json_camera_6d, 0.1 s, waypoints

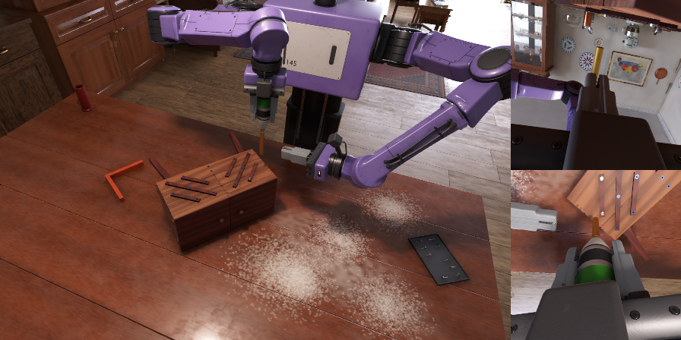R 20 -139 811, -3 72 69, -99 -10 7, 37. L 85 -45 855, -88 -24 42, -47 60 -65, 2. Base. Camera 785, 3 -72 -69
{"right": {"position": [0.020, -0.139, 0.811], "rotation": [-0.120, 0.681, -0.722, -0.992, -0.105, 0.066], "gripper": 0.037}, "left": {"position": [0.085, -0.045, 0.855], "rotation": [0.093, 0.763, 0.639, -0.471, 0.599, -0.647], "gripper": 0.002}, "base": [0.000, 0.000, 0.000]}

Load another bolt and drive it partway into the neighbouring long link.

{"right": {"position": [0.049, -0.156, 0.776], "rotation": [-0.124, 0.680, -0.723, -0.992, -0.108, 0.069], "gripper": 0.027}, "left": {"position": [0.080, -0.046, 0.857], "rotation": [0.103, 0.762, 0.639, -0.470, 0.603, -0.644], "gripper": 0.000}, "base": [0.000, 0.000, -0.001]}
